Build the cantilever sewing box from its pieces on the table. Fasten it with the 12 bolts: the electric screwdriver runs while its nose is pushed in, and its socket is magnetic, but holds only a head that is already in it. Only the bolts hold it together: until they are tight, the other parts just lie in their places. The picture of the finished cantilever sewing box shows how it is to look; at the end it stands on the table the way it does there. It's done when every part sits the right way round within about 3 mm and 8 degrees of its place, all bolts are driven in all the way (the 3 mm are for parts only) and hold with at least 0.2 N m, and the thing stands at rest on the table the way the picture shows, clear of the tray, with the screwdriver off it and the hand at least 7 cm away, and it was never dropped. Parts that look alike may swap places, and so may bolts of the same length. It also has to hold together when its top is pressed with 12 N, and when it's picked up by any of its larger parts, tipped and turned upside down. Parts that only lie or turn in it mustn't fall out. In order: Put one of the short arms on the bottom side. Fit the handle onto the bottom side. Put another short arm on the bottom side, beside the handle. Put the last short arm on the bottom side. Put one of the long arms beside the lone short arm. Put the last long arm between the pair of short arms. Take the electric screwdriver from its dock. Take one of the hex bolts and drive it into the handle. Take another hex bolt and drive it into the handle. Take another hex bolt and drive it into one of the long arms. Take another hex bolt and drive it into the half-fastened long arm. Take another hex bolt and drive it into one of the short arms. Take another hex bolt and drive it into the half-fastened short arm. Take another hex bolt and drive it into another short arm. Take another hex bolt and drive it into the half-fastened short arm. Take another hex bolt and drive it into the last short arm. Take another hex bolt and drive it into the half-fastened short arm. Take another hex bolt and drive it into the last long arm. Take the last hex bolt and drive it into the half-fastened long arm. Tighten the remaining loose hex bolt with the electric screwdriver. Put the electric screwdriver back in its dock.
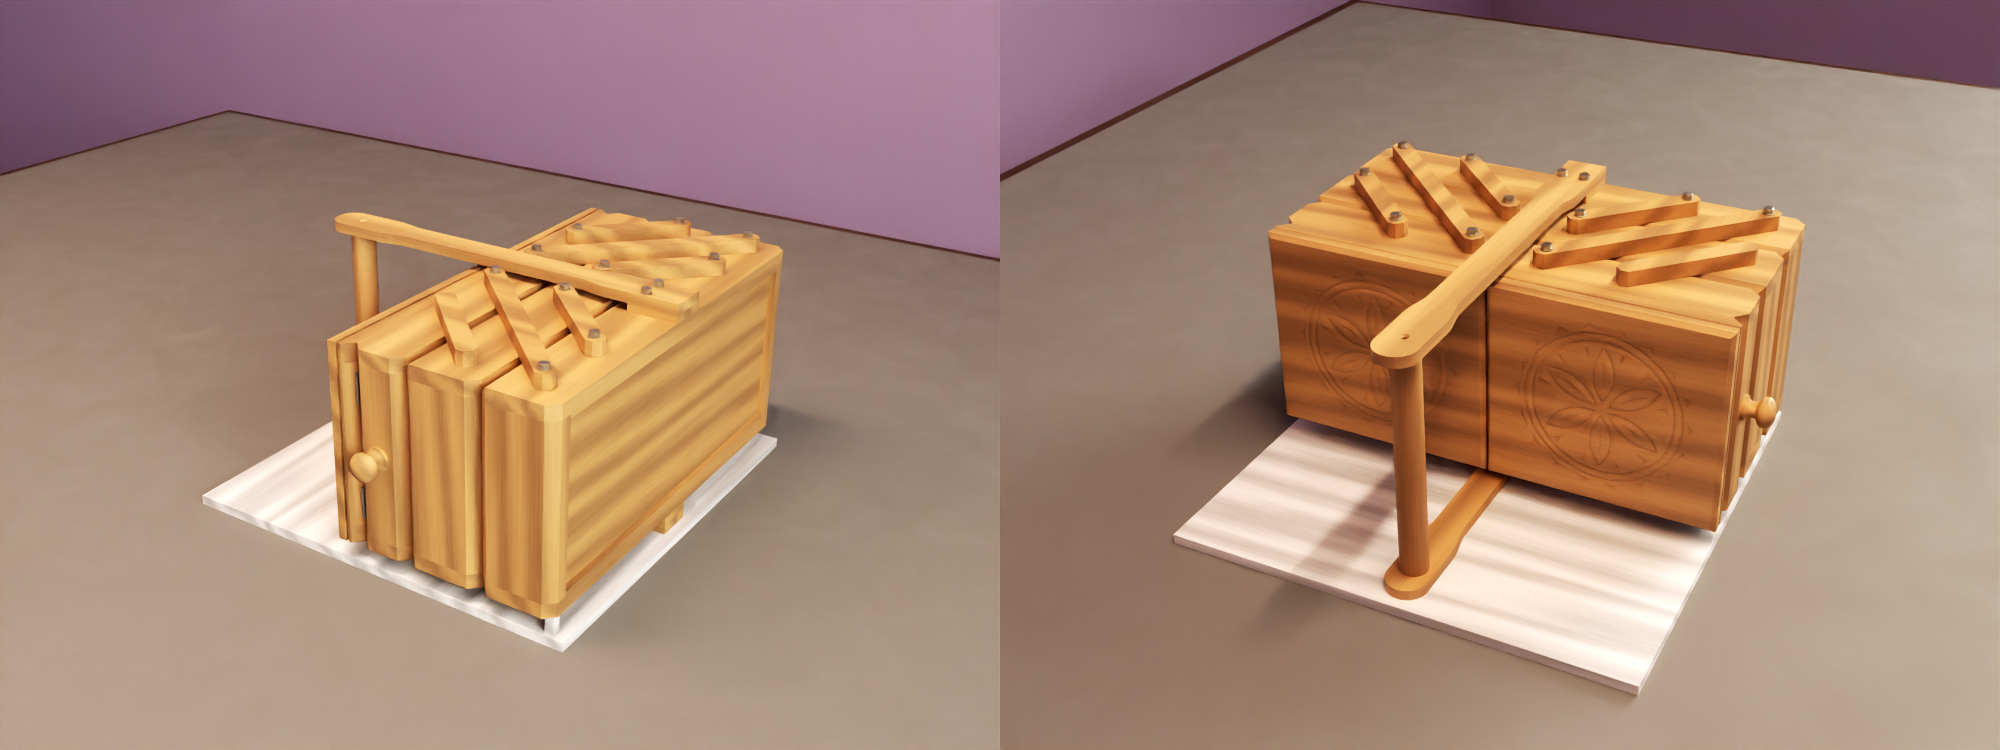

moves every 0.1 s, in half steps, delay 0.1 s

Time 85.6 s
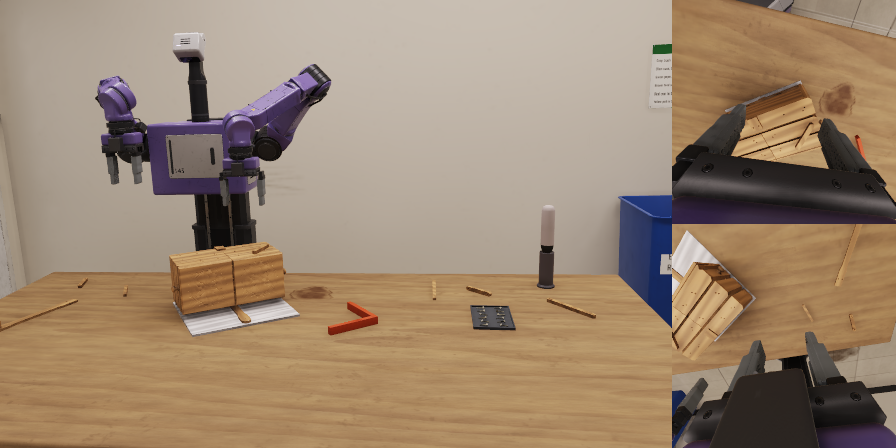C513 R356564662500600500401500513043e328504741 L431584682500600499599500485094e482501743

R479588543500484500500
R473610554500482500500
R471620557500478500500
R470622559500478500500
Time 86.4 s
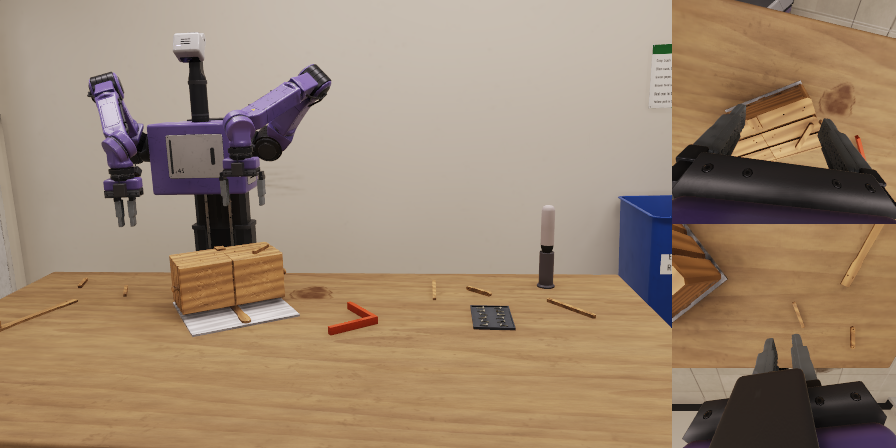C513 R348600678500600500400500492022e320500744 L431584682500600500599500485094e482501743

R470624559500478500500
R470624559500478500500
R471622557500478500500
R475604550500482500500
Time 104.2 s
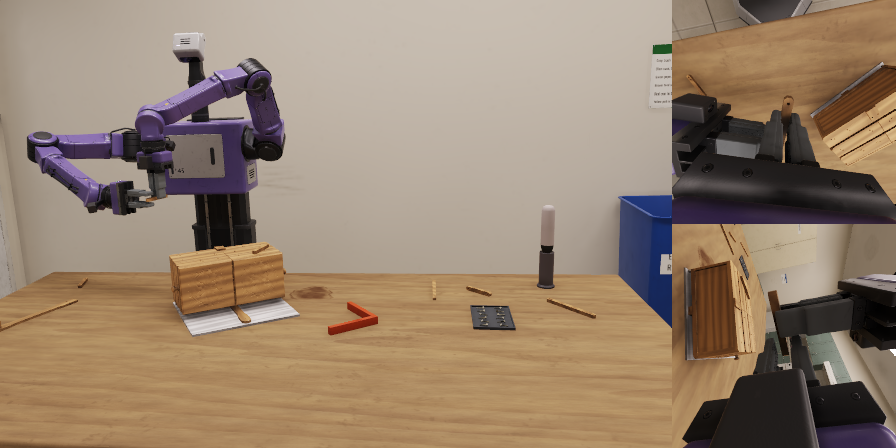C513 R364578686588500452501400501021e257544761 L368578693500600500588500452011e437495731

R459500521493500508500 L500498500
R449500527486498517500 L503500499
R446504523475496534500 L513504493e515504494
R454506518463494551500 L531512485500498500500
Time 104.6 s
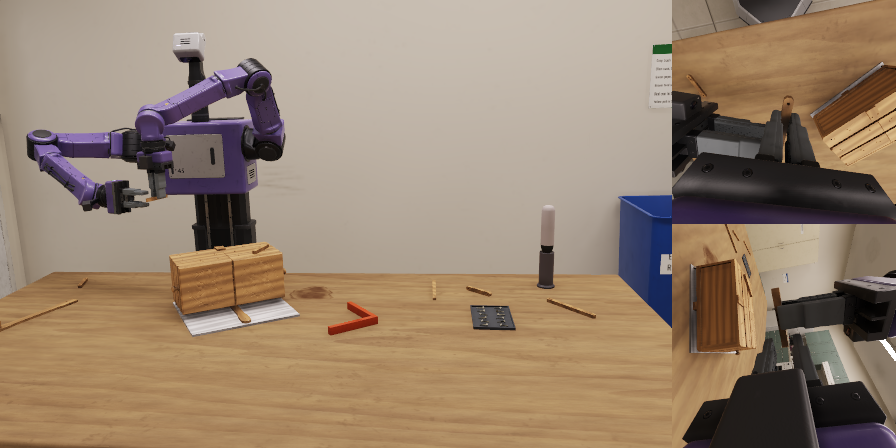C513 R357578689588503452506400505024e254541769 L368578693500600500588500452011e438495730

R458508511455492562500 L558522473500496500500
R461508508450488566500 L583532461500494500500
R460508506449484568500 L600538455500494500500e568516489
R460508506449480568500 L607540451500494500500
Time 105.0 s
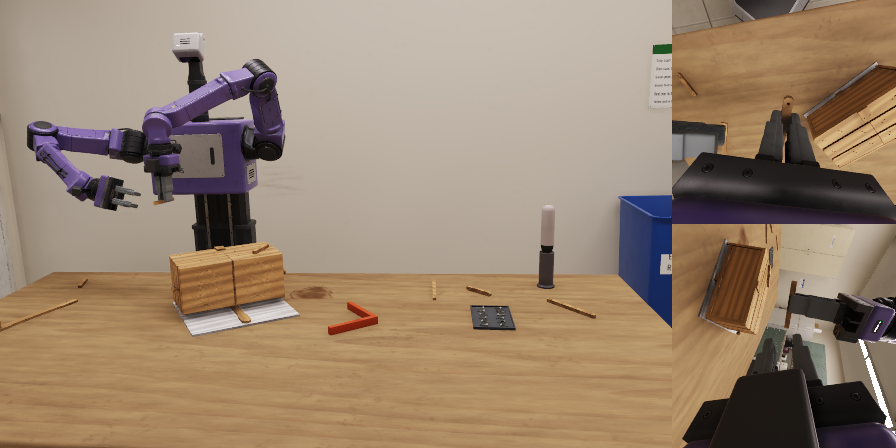C513 R351579691587518454532409526024e253535774 L375581690500600500589500454011e443496729

R460508506449476568500 L611542451500494500500
R459508507451472569500 L612544450500494500500
R458508506452470567500 L613544448498494499500e568526492
R457506508454466568500 L611542447498492499500
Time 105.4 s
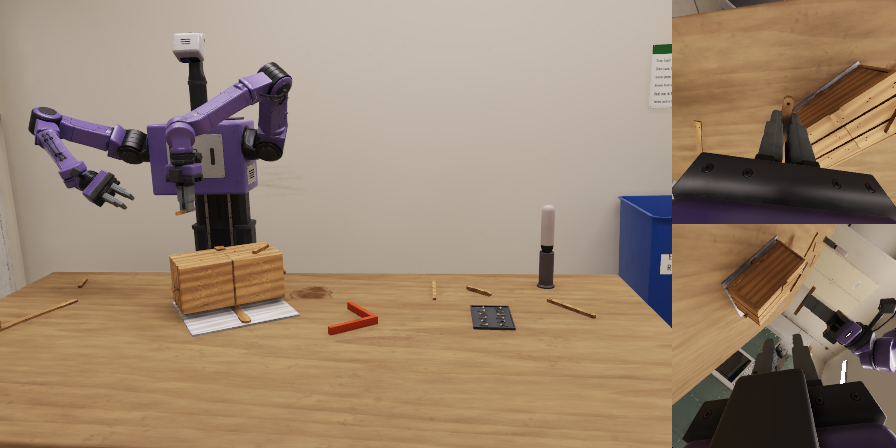C513 R345581692582536456556437554024e256523777 L393588682499600500590501457011e454499728

R457506508455462566500 L611542447
R457506508457458566500 L613542448500494500500
R455508507458454564500 L612544450500494500500e557538495
R455508507461452563500 L609544450500492500500
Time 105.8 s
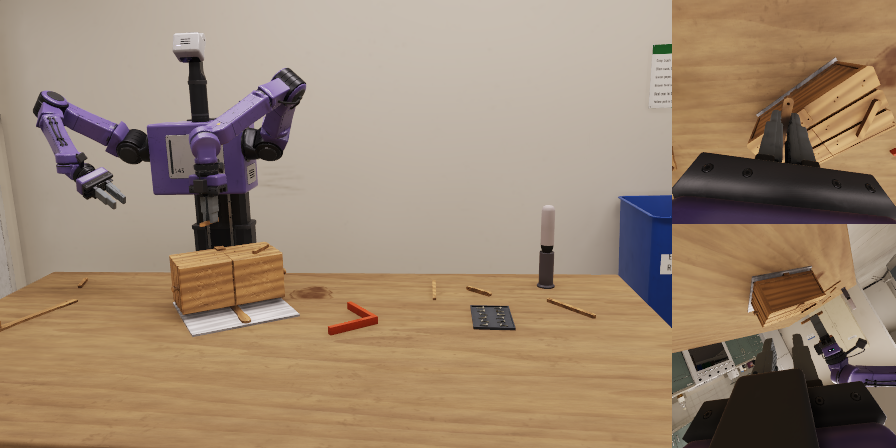C513 R337582694573556461558480579024e263508779 L413595672499600500592501460011e467505727

R457506508464448562500 L595548456
R457506508465446560500 L576548466
R456506510468442558500e530464503 L548544479499498497500
R454506509471440557500 L524536490
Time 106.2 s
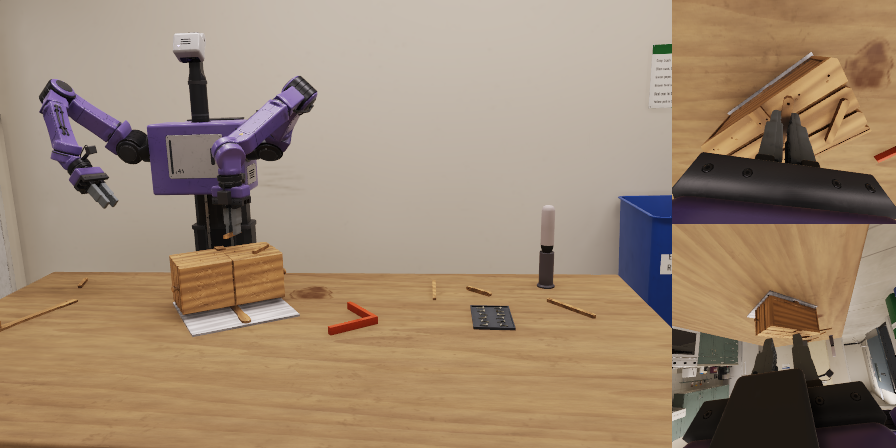C513 R331583695563569466537511592024e267502780 L426602666499600500593501463011e472510726

R453504511474438556500 L508522498
R453504511476436553500
R456502510478434552500
R456504510482432549500e515488493
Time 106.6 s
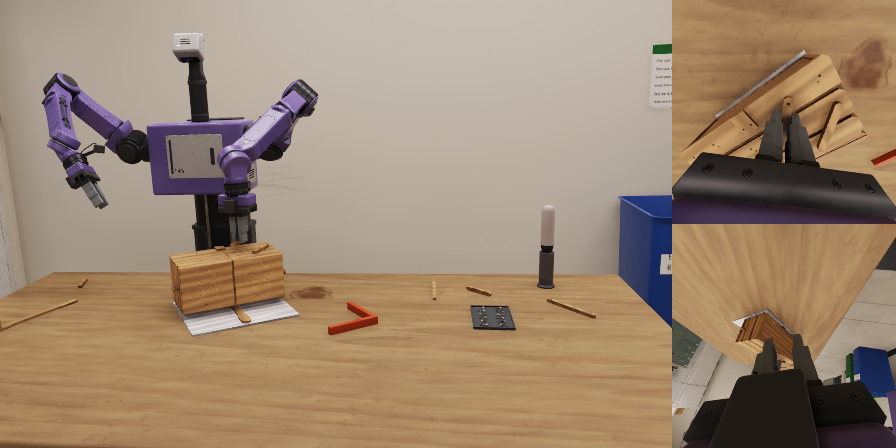C513 R323583697548584474493533594024e272497780 L429607665500600500593500463011e472512725

R456504510487430550500
R454504509490428547500
R453502511493426546500
R456502510495424543500e507500488
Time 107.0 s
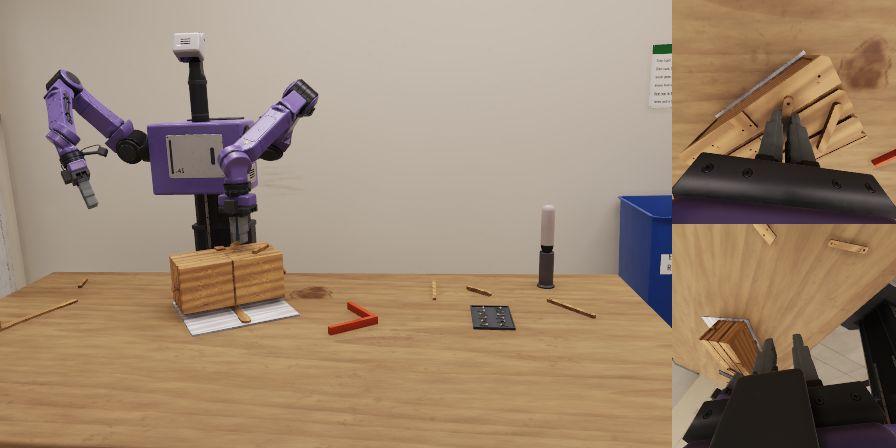C513 R316584698533593483449533579024e275495779 L429607665500600500593500463011e472512725

R455500512498424540500
R456500510501424539500
R454500509505424537500
R456500510507424533500e503504481
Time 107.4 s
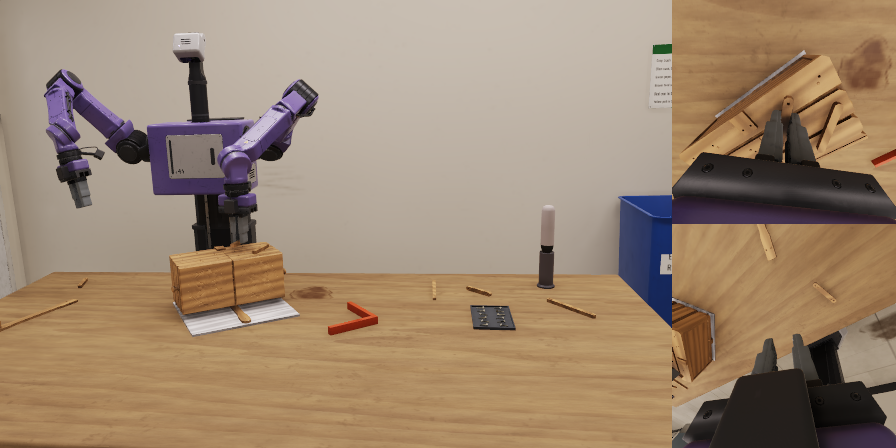C513 R309584700516598492415518549024e276496777 L429607665500600500593500463011e472512725

R464500508507436529500
R473500508506452522500
R482500504504472514500 L500500500
hold
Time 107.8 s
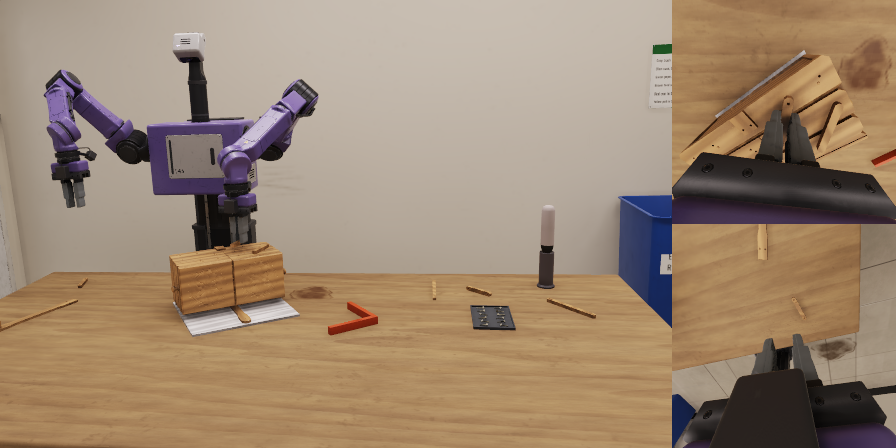C513 R303584701502600499402503518024e276496775 L429607665500600500593500463011e472512725

hold
hold
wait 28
L497502501
L497504501502498501500
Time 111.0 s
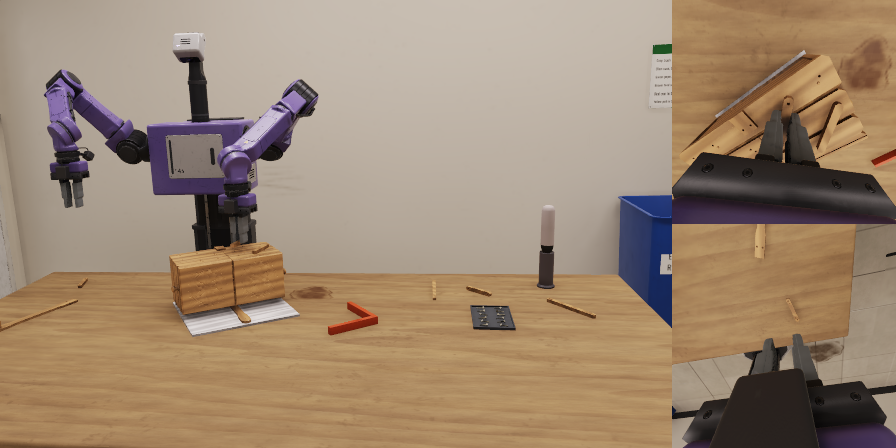C513 R302584701501600500401501514024e276496774 L429607665500600500593500463011e472512725

L497508501
L497510501
L499512502500500500500e503510495
L500514500
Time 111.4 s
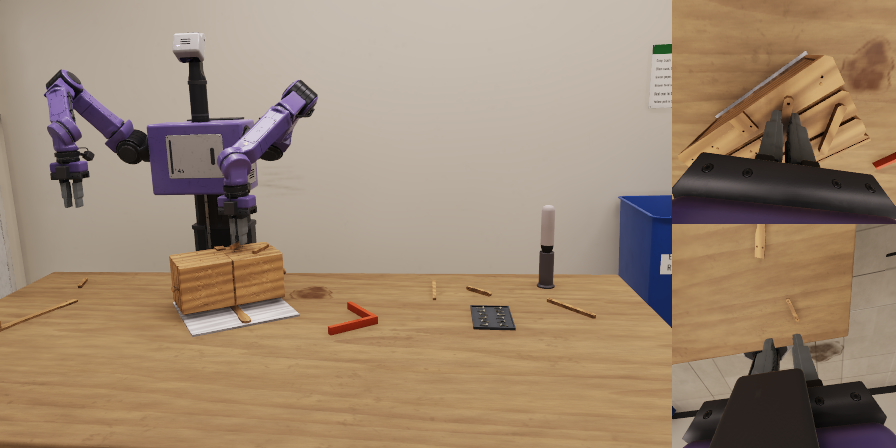C513 R302584701501600500401501514024e276496774 L429608665500600501593500464011e472512724

L500514500
L500514500
L500510500
hold
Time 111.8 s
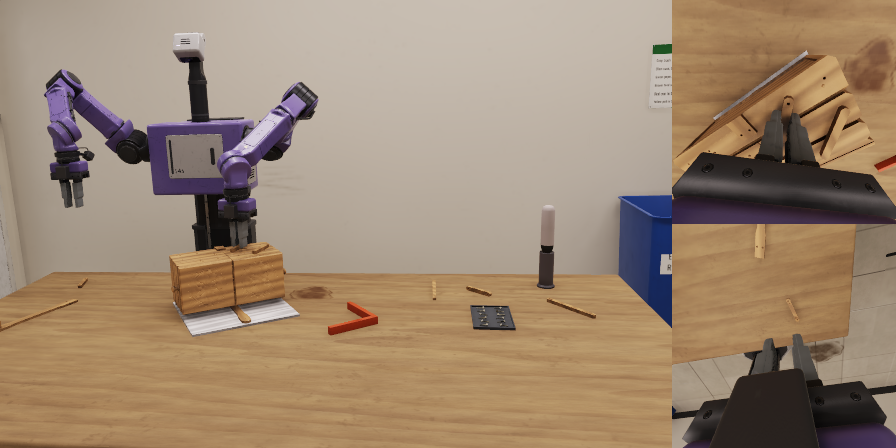C513 R302584701501600500401501514024e276496774 L429610665500600500593500464011e472514723

hold
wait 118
L500504500500500500515
L500504500500500500507
hold
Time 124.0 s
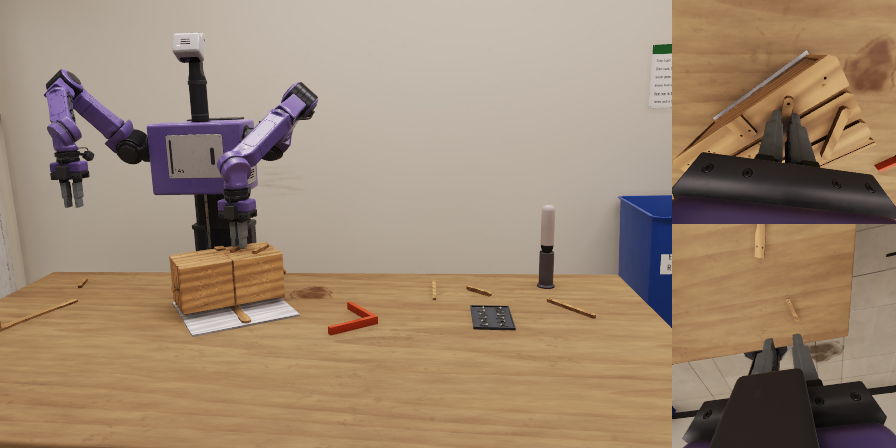C513 R302584701501600500401501514024e276496774 L429610665500600500593500464015e472514723

hold
hold
hold
L502496501
L502486501
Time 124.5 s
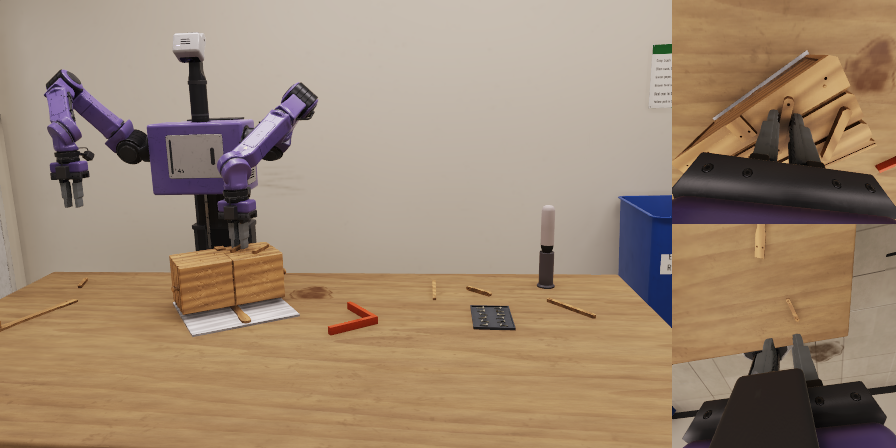C513 R302584701501600500401501514024e276496774 L429611665500600500593500464018e472514723

L500472500
L500450500
L497438501
L500440500
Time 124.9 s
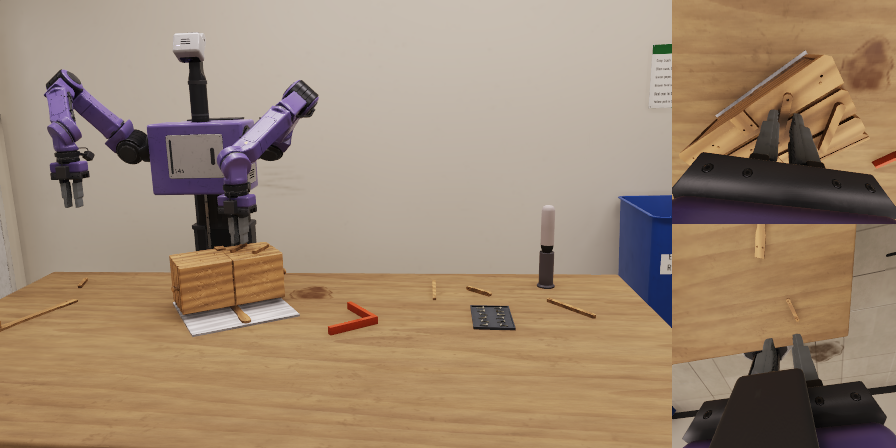C513 R302584701501600500401501514024e276496774 L429605665500600500593500464018e472511725

L500452500
hold
hold
L500496500
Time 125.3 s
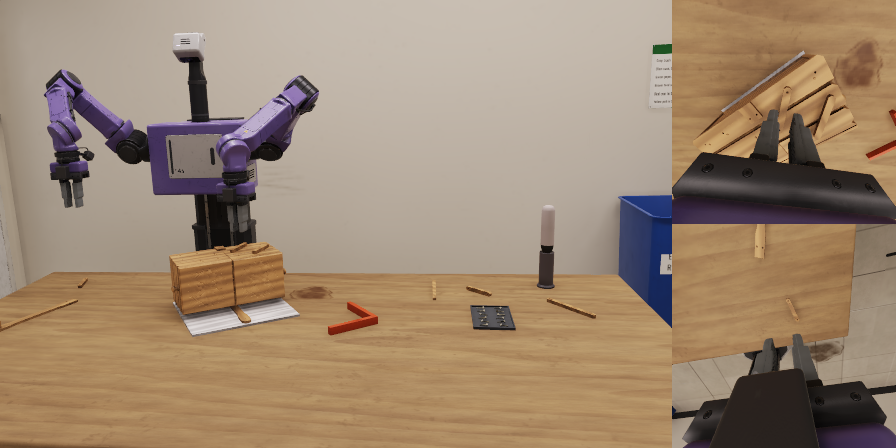C513 R302584701501600500401501514024e276496774 L429599665500600500593500464018e473509727

hold
hold
hold
B504500500
B515500500
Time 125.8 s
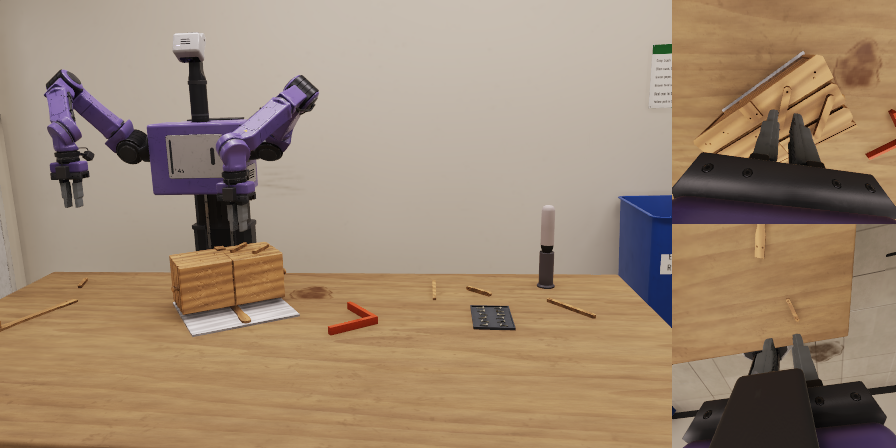C513 R302584701501600500401501514024e276496774 L429598665500600500593500464018e473509727

B528500500
B536500500
B533500500
B519500500
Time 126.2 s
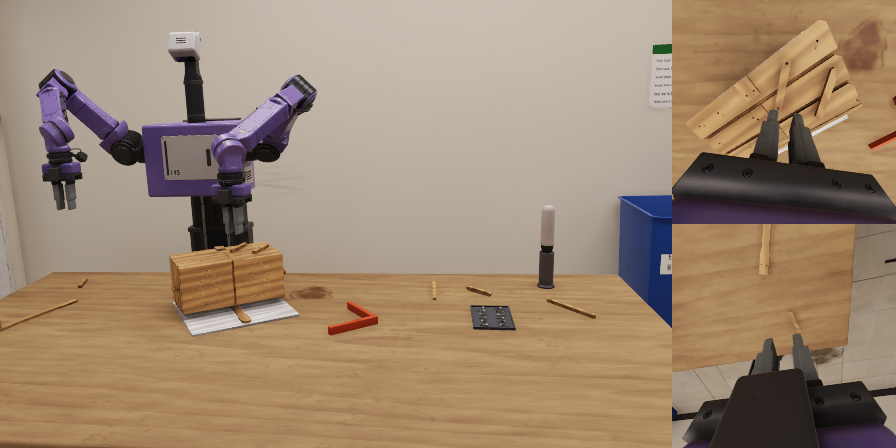C513 R301584689501600500401501514024e275496764 L427599652500600500593500464018e471509717

hold
hold
hold
hold
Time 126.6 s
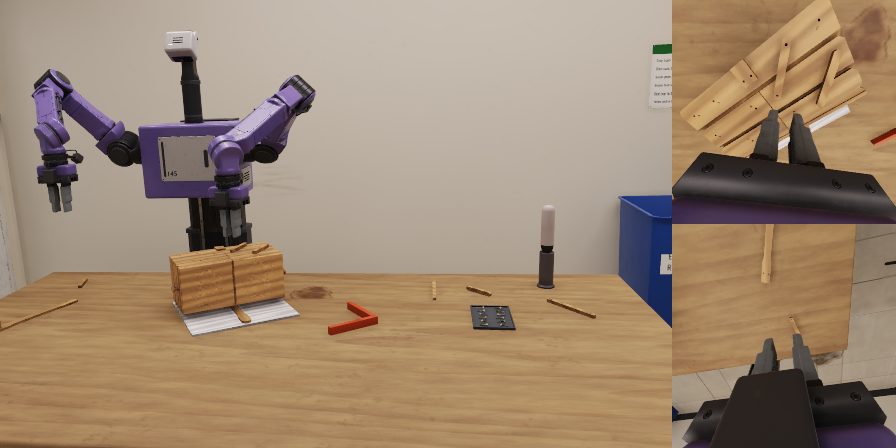C513 R300584687501600499401501514024e274496760 L427598650500600500593500464018e471509712

hold
hold
hold
hold
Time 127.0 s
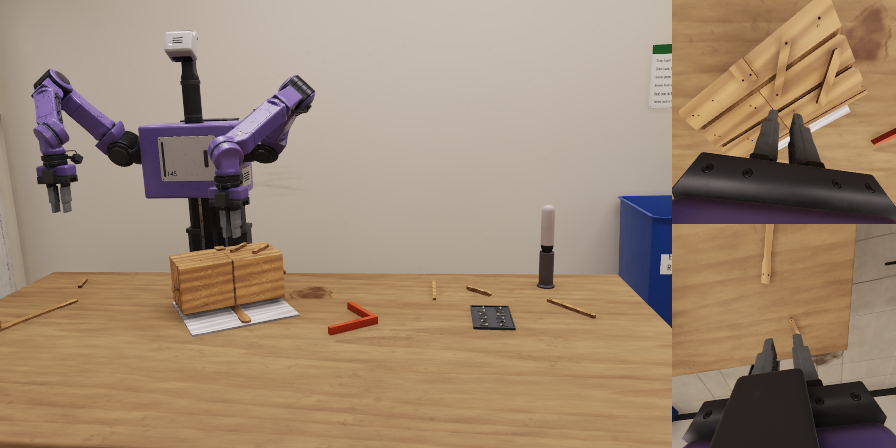C513 R300585685501600500401501514024e274496760 L427599649500600501593500464018e470509712

R502496505
hold
hold
hold
